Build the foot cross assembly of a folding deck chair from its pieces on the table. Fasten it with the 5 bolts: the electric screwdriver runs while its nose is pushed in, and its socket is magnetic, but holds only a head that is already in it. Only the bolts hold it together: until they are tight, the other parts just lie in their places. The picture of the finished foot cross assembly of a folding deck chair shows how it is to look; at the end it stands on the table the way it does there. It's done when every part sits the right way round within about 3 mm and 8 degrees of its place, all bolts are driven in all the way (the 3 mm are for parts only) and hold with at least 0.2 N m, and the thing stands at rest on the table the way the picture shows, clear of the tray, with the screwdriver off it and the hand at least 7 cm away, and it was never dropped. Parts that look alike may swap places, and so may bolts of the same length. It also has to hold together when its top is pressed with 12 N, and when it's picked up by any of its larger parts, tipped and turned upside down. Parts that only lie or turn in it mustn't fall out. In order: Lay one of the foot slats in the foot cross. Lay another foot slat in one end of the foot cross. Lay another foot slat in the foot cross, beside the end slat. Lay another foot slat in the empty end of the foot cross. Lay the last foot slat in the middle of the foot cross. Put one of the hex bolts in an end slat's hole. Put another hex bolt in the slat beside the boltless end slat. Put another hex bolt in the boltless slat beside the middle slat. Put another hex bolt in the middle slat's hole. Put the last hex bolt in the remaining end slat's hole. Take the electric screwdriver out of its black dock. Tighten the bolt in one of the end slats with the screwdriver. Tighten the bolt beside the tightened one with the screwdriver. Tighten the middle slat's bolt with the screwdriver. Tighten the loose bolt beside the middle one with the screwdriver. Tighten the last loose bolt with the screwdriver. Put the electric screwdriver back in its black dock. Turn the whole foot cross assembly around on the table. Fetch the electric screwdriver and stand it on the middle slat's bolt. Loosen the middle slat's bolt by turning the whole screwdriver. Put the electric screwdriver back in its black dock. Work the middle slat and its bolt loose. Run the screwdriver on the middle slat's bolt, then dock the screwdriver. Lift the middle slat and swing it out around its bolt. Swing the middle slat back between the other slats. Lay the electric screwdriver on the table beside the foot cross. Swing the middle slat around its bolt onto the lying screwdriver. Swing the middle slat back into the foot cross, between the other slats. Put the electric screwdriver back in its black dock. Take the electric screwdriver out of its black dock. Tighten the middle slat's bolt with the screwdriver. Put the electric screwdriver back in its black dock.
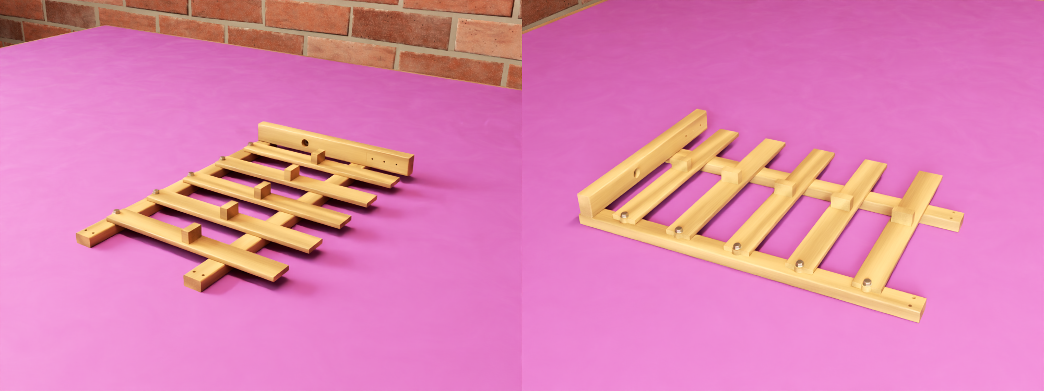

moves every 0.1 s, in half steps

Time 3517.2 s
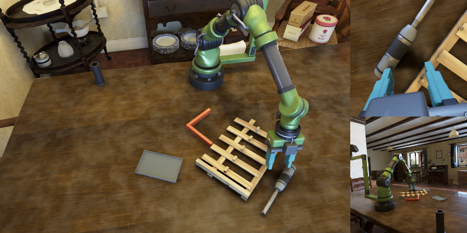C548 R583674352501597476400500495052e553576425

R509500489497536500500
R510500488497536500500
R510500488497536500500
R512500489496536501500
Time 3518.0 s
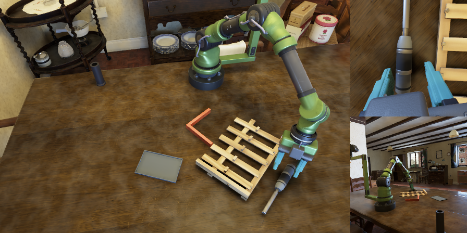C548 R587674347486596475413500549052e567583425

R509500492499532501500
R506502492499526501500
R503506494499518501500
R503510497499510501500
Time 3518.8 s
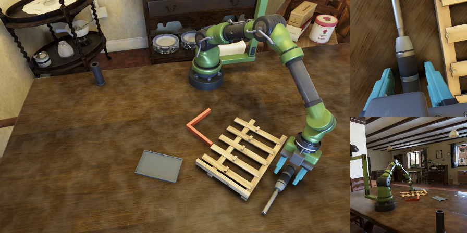C548 R589681345480595477424500565052e573591422

R500518500
R500510500
R501504499
hold
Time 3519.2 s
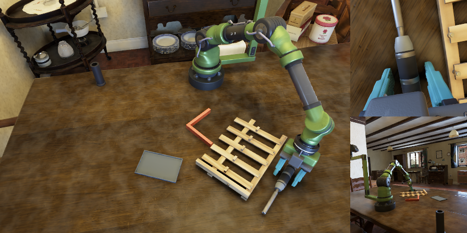C548 R589683345480595477424500565052e573592422

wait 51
R500500500500500500460
R500500500500500500460
R500500500500500500460
hold
R500500500500500500460
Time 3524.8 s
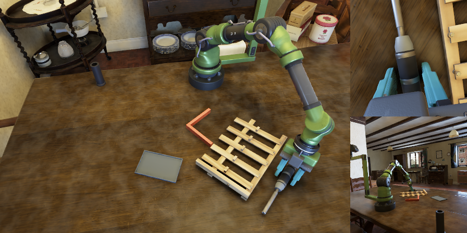C548 R589683345480595477424500565035e573592422

R500500500500500500465
hold
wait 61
R500496500
R499488501
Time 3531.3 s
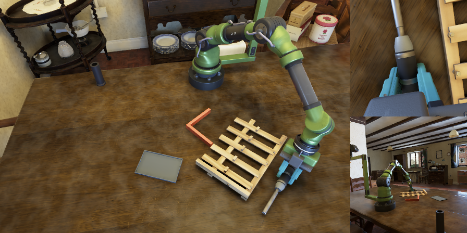C548 R589683345480595477424500565029e573592422

R500472500
R500456500
R494452505500498500500
R485456511501496499500
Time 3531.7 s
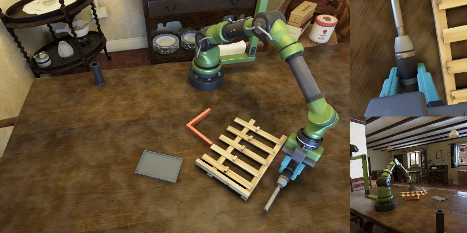C548 R588675346480595477424500564029e571587424

R468466524506492495500
R452472539510486493500
R436474552513482491500
R427476560517478489500
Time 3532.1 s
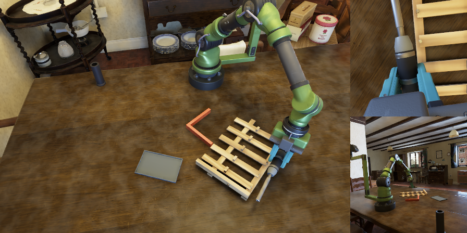C548 R578668354488598482418500557029e561576429

R421476562519478491500
R420474561519478491500
R419472562520476492500
R420470564520476492500
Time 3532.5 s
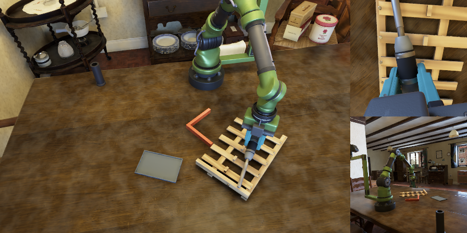C548 R561662367498600494409500541029e547566436

R418472565520478492500
R416474565521478494500
R416476565523476495500
R416478565521476497500
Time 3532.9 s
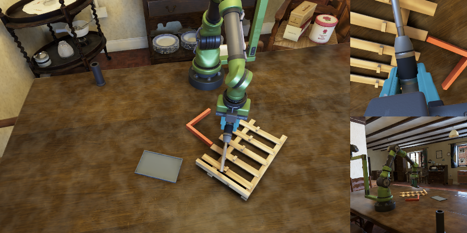C548 R543657382503599510403501524029e537560443

R414476563521478497500
R416472562523478498500
R417472561521476499500
R416476565523476501500
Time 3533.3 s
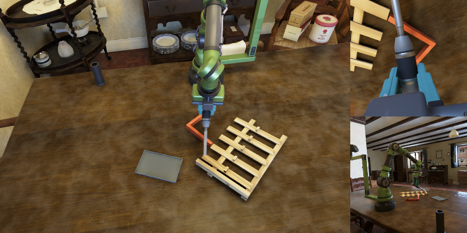C548 R524651396502597526400501507029e532558449

R413474568523478501500
R413470565523478501500
R410470565523476504500
R407474562523476504500
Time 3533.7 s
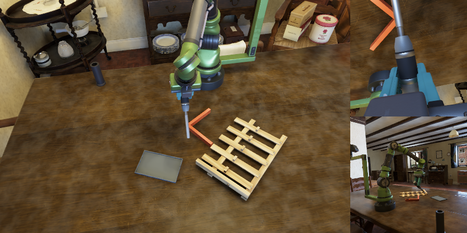C548 R505645411496591541401500489029e529557453

R409472560521478505500
R412468561522478506500
R413466562522476506500
R410468562521476508500
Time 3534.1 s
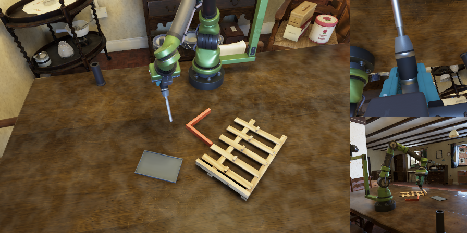C548 R486639424484583553404500471029e527556455

R410472562521478508500
R409474563519478509500
R410472562521476511500
R412470561521476511500
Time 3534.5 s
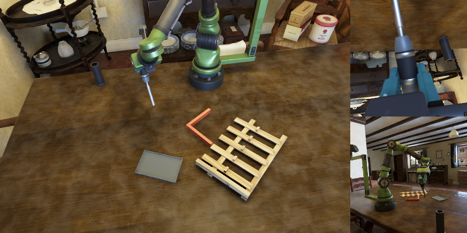C548 R466633438469573561411500455029e526555458

R410468559519478512500
R409468558518476513500
R407468556518476513500
R408470553516476515500
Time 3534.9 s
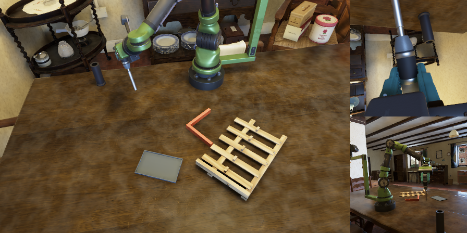C548 R446627451453561564420501440029e524555461

R408468553516476515500
R407466556516478515500
R407468556516476518500
R410468553515476519500
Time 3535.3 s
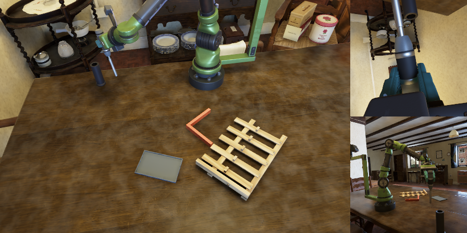C548 R429621462438549561430501429029e522555463

R416468551512478516500
R420468550512478516500
R435476542509482513500
R452488528507488510500
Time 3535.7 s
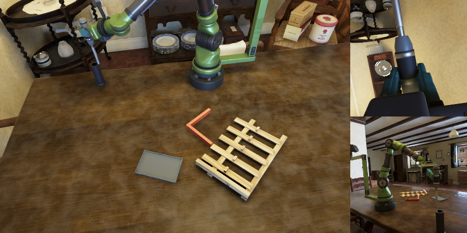C548 R410614475423535553444501417029e519555463

R473498515504492507500
R487504507
R496504501
hold
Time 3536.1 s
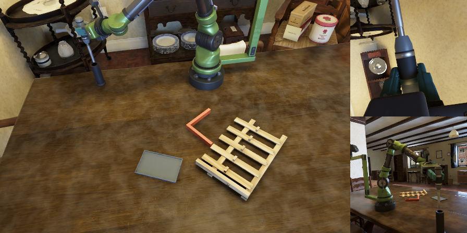C548 R406615477420532551447500415029e517556462

hold
hold
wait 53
R500502500
R500508500
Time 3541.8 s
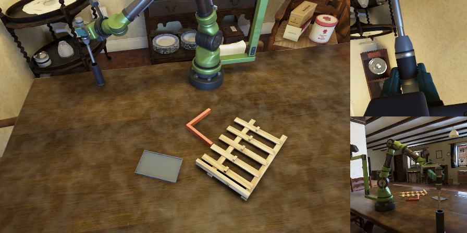C548 R406615477420532551447500415029e517556462

R500514500
R500522500
R499530501
R499538501
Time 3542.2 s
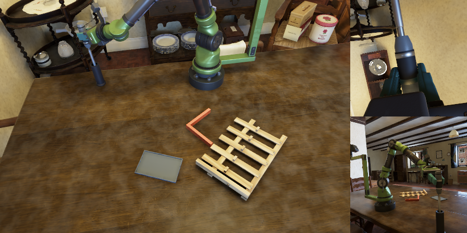C548 R405621477420531551447500415029e514557460

R500544500e476510486
R501548499
R500548500
R500550500
